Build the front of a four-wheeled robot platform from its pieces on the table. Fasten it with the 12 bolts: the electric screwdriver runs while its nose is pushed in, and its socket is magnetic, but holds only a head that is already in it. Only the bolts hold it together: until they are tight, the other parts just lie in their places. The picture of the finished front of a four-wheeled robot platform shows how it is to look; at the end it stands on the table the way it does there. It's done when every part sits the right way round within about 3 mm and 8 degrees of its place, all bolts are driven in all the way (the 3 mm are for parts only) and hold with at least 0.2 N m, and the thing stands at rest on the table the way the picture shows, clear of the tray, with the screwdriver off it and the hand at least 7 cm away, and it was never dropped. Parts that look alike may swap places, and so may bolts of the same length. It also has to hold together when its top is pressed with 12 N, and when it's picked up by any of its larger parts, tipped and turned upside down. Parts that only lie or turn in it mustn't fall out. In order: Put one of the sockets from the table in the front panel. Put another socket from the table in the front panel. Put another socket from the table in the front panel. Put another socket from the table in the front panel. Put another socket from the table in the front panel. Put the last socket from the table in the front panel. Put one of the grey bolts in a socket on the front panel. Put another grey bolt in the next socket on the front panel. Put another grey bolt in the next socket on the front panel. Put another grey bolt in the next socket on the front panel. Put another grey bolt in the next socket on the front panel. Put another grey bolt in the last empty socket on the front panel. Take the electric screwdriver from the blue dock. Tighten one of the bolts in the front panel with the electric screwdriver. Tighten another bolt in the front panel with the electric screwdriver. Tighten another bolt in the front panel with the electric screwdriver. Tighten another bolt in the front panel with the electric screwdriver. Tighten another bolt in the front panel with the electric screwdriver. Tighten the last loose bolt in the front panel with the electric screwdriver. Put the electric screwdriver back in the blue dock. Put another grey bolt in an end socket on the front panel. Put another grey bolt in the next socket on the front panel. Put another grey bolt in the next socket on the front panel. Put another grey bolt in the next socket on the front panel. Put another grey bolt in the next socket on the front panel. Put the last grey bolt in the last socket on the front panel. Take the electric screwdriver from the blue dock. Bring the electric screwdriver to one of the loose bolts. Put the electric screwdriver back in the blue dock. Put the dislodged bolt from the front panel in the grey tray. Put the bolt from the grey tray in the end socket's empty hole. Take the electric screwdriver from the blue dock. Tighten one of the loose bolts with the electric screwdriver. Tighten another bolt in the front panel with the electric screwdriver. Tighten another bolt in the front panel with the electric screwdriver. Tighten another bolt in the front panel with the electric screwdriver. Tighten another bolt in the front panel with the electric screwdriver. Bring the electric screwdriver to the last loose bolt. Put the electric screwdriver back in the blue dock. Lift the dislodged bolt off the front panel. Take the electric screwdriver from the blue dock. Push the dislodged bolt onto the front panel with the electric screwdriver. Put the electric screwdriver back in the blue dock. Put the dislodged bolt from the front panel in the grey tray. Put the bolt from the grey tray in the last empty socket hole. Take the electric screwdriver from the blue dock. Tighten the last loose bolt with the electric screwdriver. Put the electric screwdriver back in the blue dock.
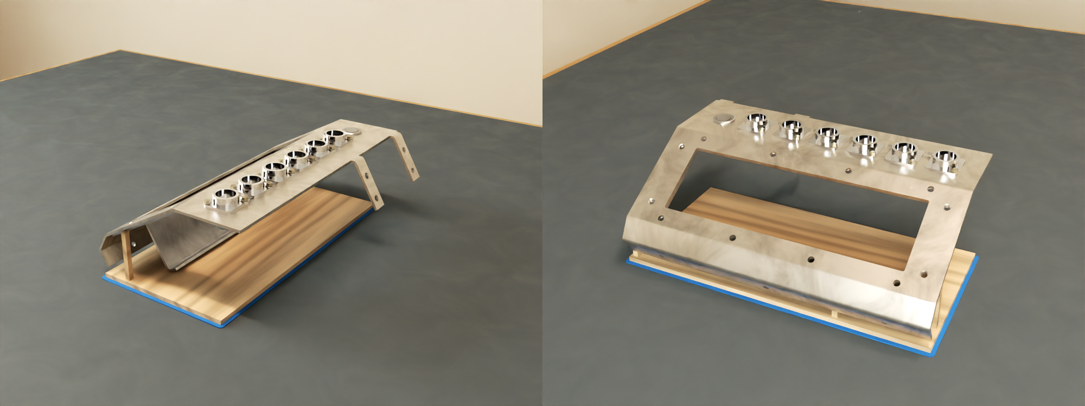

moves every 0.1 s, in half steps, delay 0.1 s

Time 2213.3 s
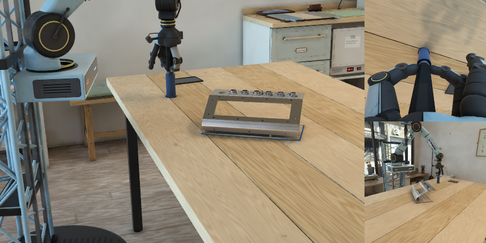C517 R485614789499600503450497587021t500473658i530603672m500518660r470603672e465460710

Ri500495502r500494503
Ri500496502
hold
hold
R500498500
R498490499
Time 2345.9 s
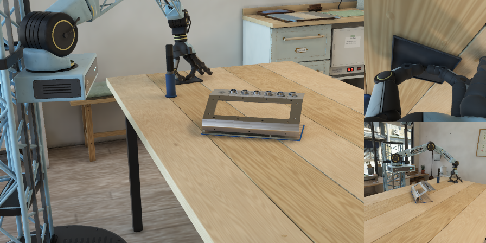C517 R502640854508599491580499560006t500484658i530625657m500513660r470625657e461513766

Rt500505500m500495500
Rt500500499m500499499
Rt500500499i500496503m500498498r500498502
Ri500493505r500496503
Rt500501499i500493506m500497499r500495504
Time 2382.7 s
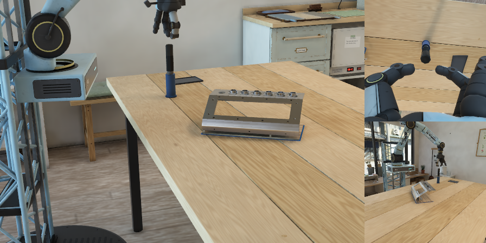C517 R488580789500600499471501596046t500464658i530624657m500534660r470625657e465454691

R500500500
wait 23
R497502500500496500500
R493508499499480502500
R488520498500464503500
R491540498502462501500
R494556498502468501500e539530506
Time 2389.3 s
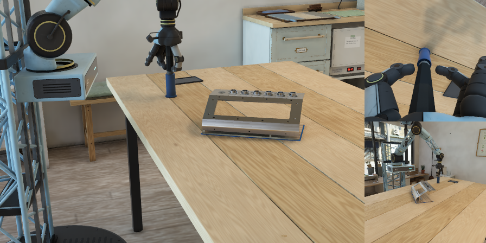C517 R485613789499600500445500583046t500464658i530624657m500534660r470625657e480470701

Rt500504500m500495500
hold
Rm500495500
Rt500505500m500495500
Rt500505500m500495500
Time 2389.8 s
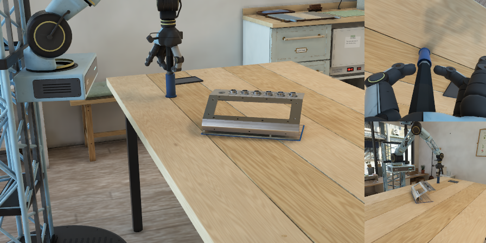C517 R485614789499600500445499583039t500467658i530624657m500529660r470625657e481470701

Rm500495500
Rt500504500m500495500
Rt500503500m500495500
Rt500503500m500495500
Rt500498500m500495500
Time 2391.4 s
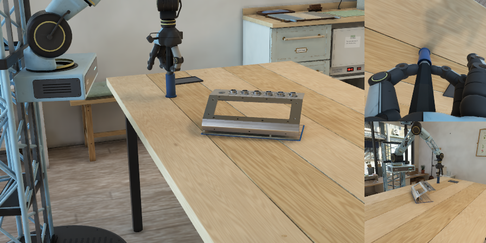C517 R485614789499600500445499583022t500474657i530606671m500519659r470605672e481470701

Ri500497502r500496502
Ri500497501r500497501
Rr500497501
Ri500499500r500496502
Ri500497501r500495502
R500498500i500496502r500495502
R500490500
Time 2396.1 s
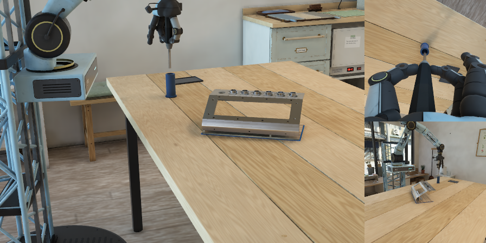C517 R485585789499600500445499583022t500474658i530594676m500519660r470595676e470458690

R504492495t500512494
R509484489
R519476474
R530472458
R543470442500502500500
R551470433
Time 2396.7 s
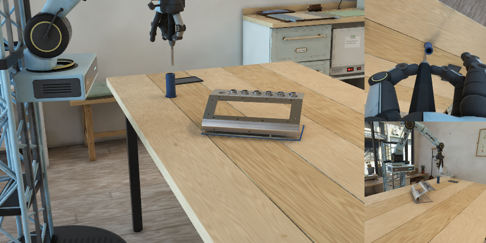C517 R489581784499600500445499583022t500474658i530594676m500519660r470595676e468455685

R552470429500502500500
R552470429e488488446
R551472430498502499500
R552478429497504500500
R553482427
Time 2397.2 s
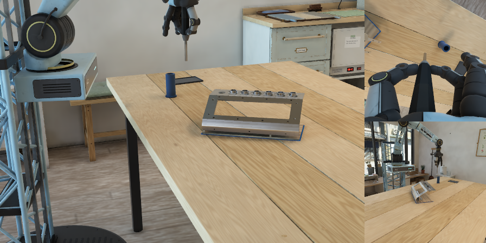C517 R503573765499600501446499584022t500474658i530594676m500519660r470595676e464451670

R556484424498504499500
R554488423
R552492426498504499500
R553496427e501506459
R553496424
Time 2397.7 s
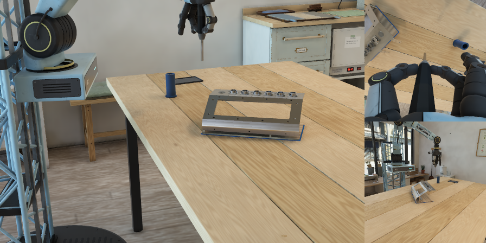C517 R518570745499600500449500586022t500474658i530594676m500519660r470595676e461449658

R554498423500504500500
R554498426
R555500428498504499500
R553504427
R553506427497504500500
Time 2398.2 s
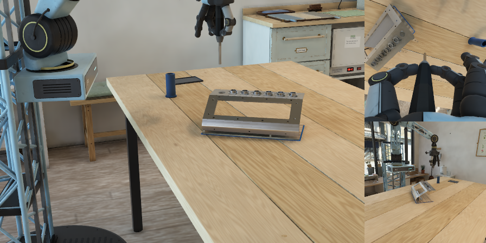C517 R533570725499600500451499587022t500474658i530594676m500519660r470595676e462452648

R555508428
R555512428498502499500
R553516427e520522464
R552518426498502499500
R552520426
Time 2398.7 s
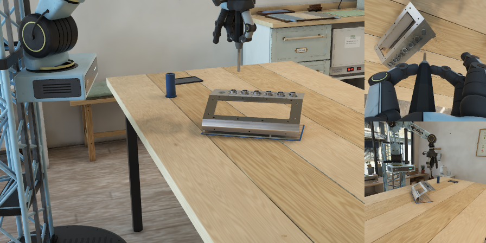C517 R548573706499600499453500588022t500474658i530594676m500519660r470595676e466457639

R549522429498502499500
R545522434
R539524441
R530524452
R518520469
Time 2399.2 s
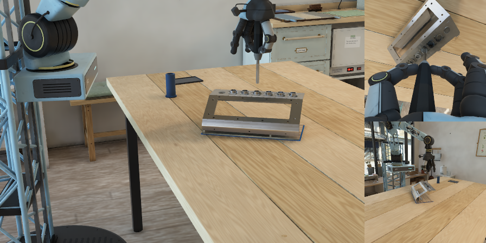C517 R561580687499600499454500589022t500474658i530594676m500519660r470595676e472464631

R508516484
hold
R500500500
hold
hold
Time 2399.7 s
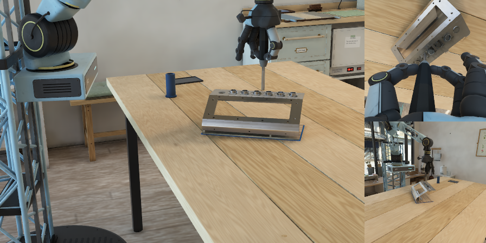C517 R563584683499600499454501589022t500474658i530594676m500519660r470595676e474466629

hold
hold
hold
hold
hold
hold
hold
hold
hold
hold
hold
hold
hold
hold
hold
hold
hold
hold
hold
hold
hold
hold
hold
hold
hold
hold
Rt500512495
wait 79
R496500502
R492500504
R492500504
R492500504
R493502502
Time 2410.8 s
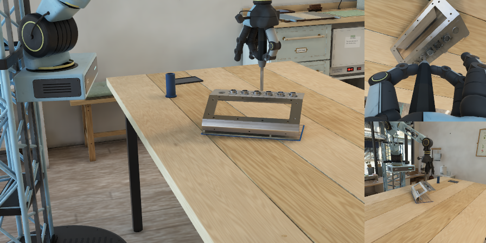C517 R562584683499600498454501589022t500474658i530594676m500519660r470595676e473465629

R497504500
R500504500
R500504500
R500502500e501506493
R500502500
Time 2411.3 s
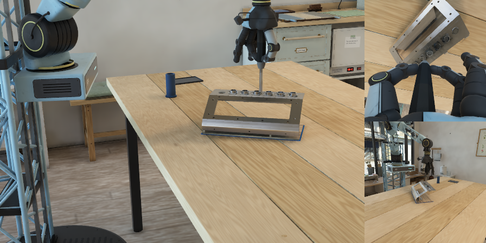C517 R562585684499600498454501589022t500474658i530594676m500519660r470595676e473466629

R498502499
hold
R500500500
R500500500
hold
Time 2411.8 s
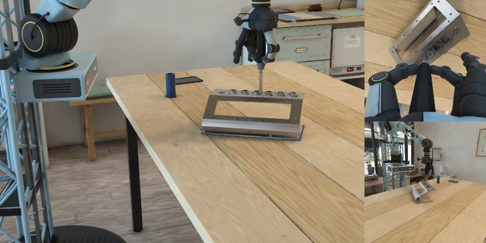C517 R562586683499600498454501589021t500474658i530594676m500519660r470595676e474466629

hold
hold
hold
hold
hold
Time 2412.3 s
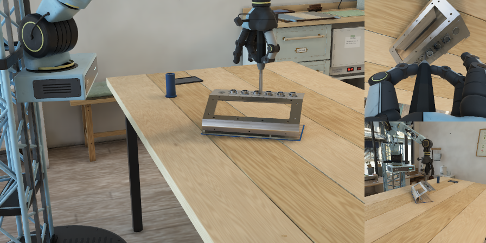C517 R562586683499600498454501589021t500474658i530594676m500519660r470595676e474466629

hold
hold
hold
hold
R500500500
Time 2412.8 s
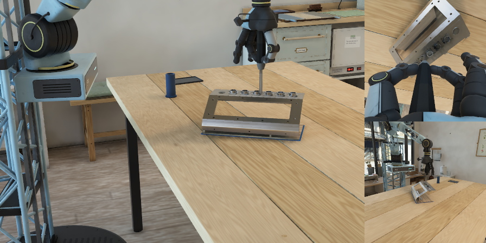C517 R562586683499600498454501589021t500474658i530594676m500519660r470595676e474466629

hold
hold
hold
hold
hold
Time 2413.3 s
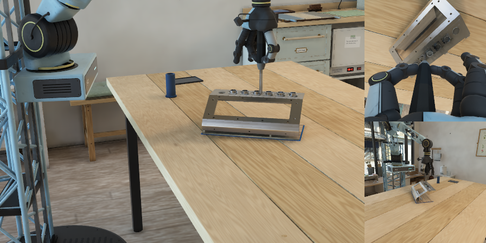C517 R562586683499600498454501589021t500474658i530594676m500519660r470595676e474466629

hold
hold
hold
hold
hold
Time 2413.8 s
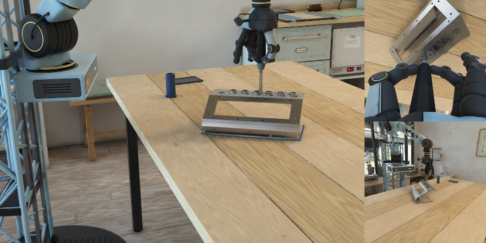C517 R562586683499600498454501589021t500474658i530594676m500519660r470595676e474466629

hold
hold
hold
hold
hold
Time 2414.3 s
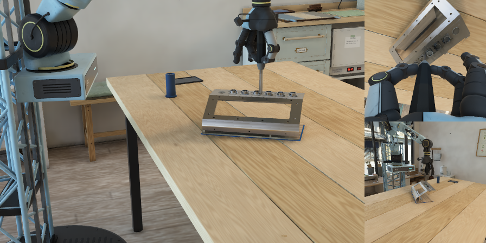C517 R562586683499600498454501589021t500474658i530594676m500519660r470595676e474466629

hold
hold
hold
hold
hold
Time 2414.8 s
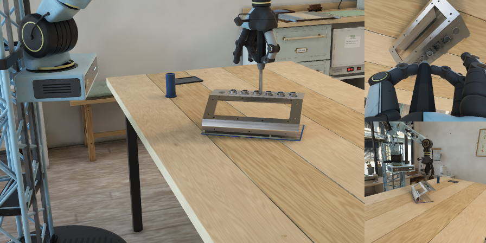C517 R562586683499600498454501589021t500474658i530594676m500519660r470595676e474466629

hold
hold
hold
hold
hold
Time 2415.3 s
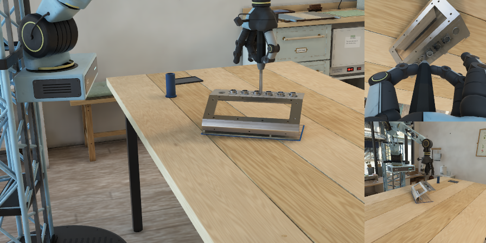C517 R562586683499600498454501589021t500474658i530594676m500519660r470595676e474466629

hold
hold
hold
hold
hold
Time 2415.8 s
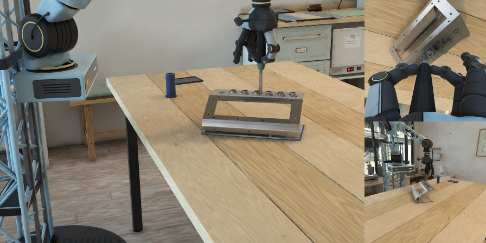C517 R562586683499600498454501589021t500474658i530594676m500519660r470595676e474467629

hold
hold
hold
hold
hold
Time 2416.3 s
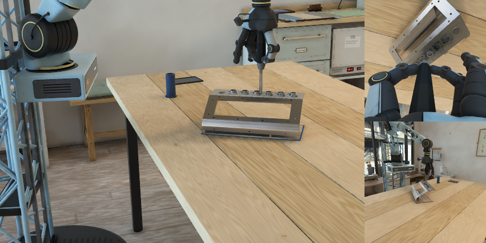C517 R562586683499600498454501589021t500474658i530594676m500519660r470595676e474467629

hold
hold
hold
hold
hold
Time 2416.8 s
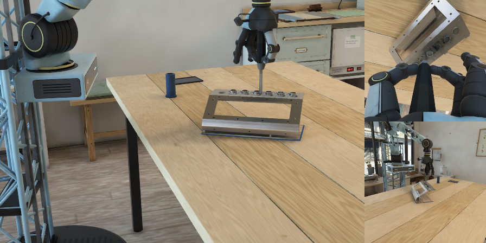C517 R562586683499600498454501589021t500474658i530594676m500519660r470595676e474467629

hold
hold
hold
hold
hold
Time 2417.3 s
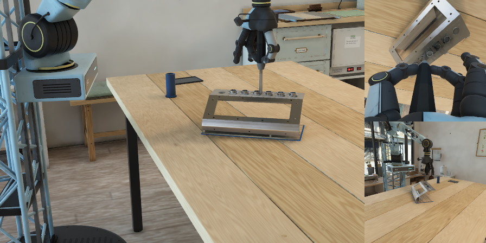C517 R562586683499600498454501589021t500474658i530594676m500519660r470595676e474467629

hold
hold
hold
hold
hold
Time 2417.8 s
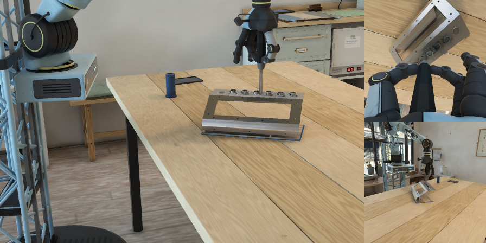C517 R562586683499600498454501589021t500474658i530594676m500519660r470595676e474467629

R501500498502500501500
R505500497505500504500
R508500494508500509500
R513502490510500513500
R516502490511500515500
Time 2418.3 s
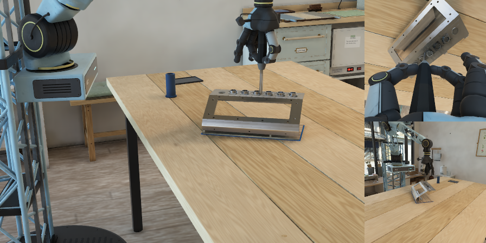C517 R562586683496600501454497589021t500474658i530594676m500519660r470595676e475469627

R517504489511500515500
R516504487510500516500
R515504489508502515500
R512504492508502512500
R509504492507500511500
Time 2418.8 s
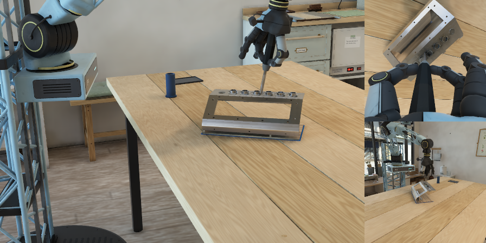C517 R566587680482598511456482588021t500474658i530594676m500519660r470595676e482479622

R509506492506500508500
R508506494506500508500
R507504495506500508500
R509504495506500508500
R508504496505500509500
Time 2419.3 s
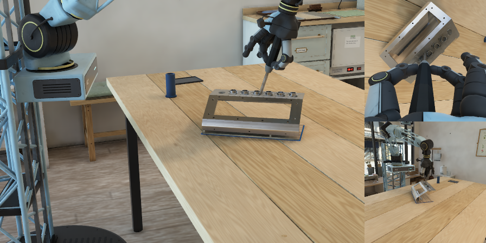C517 R568588678473595517458472587021t500474658i530594676m500519660r470595676e487487619

R508504496504500508500
R508504496505500507500
R507504495506500508500
R507504495506500508500
R508506496506500508500
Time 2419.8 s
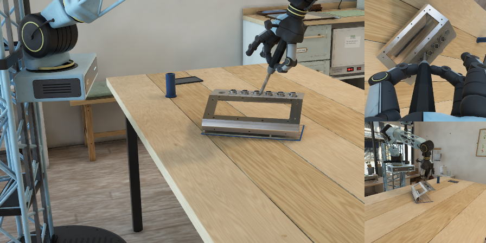C517 R570589677465591522461465585021t500474658i530594676m500519660r470595676e492494619

R507506495506500508500
R508506494505500509500
R507504495505500507500
hold
R497500500
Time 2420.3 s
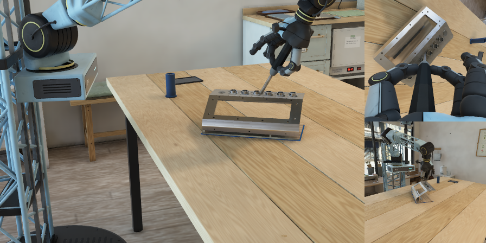C517 R572590676458587527464457583021t500474658i530594676m500519660r470595676e496501618

R493498505497500495500
R489496509492500491500
R485494511492500488500
R485494511490500487500
R484492510489500485500
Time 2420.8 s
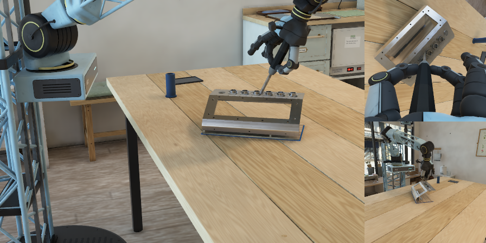C517 R571589677463590524462462584021t500474658i530594676m500519659r470595676e493496619

R483494511489500483500
R481494513489500483500
R481492513487500481500
R480494515487500481500
R478494513487500481500e465452510
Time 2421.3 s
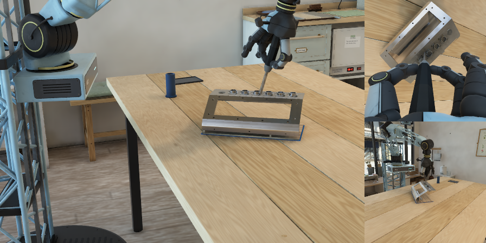C517 R567587680477596513457478587021t500474658i530594676m500519659r470595676e485482621

R481496510489500483500
R484496510490500484500
R484498510492500485500
R485498508490500487500t500512494
R488496508492500488500
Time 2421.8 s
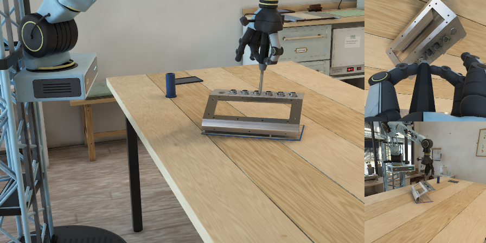C517 R563587683493600503455494589021t500474658i530594676m500519659r470595676e477471625

R492498506494500492500
R496498502
R499500502
hold
hold
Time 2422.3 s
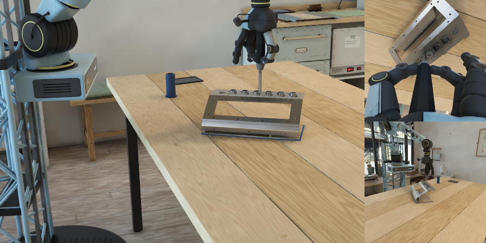C517 R561586684499600499455501589021t500474658i530594676m500519659r470595676e474466629

hold
hold
hold
hold
hold
hold
hold
hold
hold
hold
hold
hold
hold
hold
hold
hold
hold
hold
hold
hold
Rm500480489
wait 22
Rm500481489
hold
hold
hold
hold
hold
hold
hold
hold
hold
hold
hold
hold
hold
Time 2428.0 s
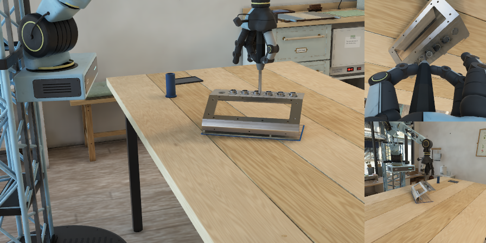C517 R561586684499600499454501589021t500474658i530594676m500519659r470595676e474466629

hold
R500500500
Rm500481490
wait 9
R502500501
hold
hold
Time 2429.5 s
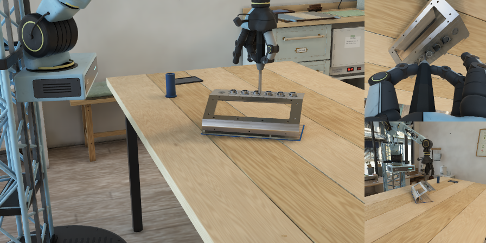C517 R561586684499600499454501589021t500474658i530594676m500519660r470595676e474466629

hold
R500500500501500498500
hold
hold
Rt500513494
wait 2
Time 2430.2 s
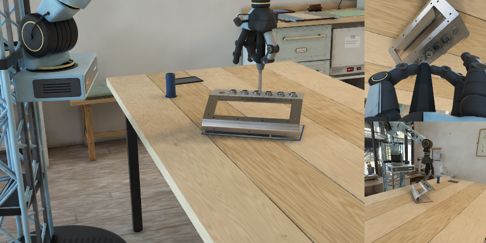C517 R561586684499600499454501589021t500474658i530594676m500519660r470595676e474466629

hold
R500502500
R500506500
R499508502
R499508502
hold
R500506500
hold
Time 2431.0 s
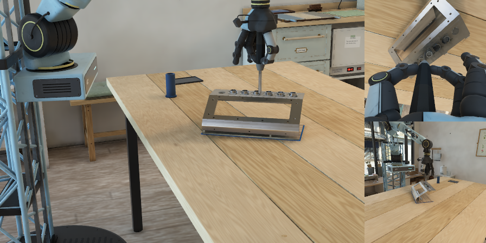C517 R561587684500600499454501589021t500474658i530594676m500519659r470595676e474466629

hold
hold
hold
hold
R500506500
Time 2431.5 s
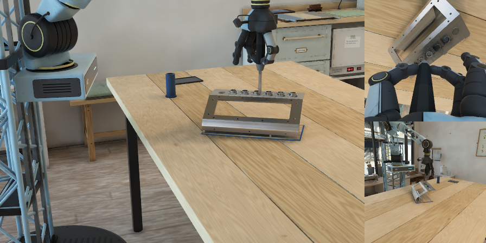C517 R561587684500600499454501589021t500474658i530594676m500519659r470595676e474466629

hold
hold
hold
R501506498
hold
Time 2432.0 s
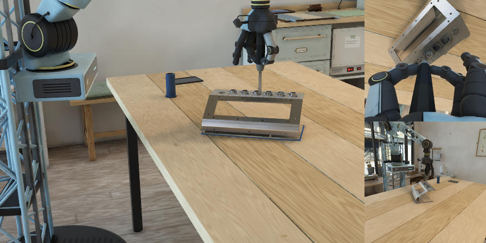C517 R561587684500600499454501589021t500474658i530594676m500519659r470595676e474467629

hold
R502506501
hold
hold
hold
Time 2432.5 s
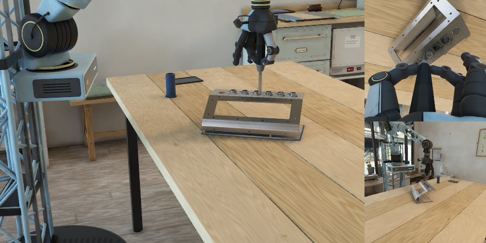C517 R561588684499600499454501589021t500474658i530594676m500519659r470595676e474467629

hold
R500506500
hold
hold
hold
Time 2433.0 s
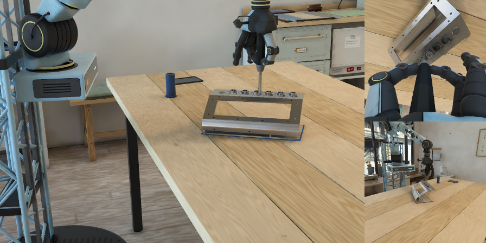C517 R561588684499600499454501589021t500474658i530594676m500519659r470595676e474467629

hold
R500506500
hold
hold
hold
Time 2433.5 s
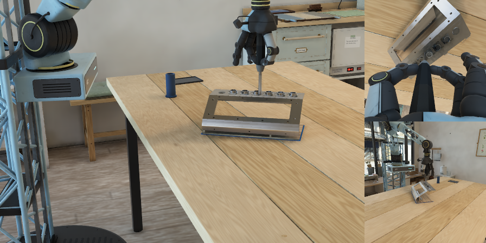C517 R561588684499600499454501589021t500474658i530594676m500519659r470595676e474467629

R502506501
hold
hold
R500506500
hold
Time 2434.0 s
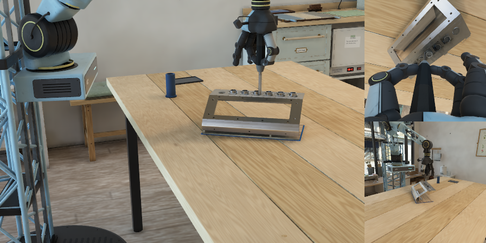C517 R561588684499600499454501589021t500474658i530594676m500519659r470595676e474467629

hold
hold
R501508498
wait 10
R502504501
R502502501
R500500500
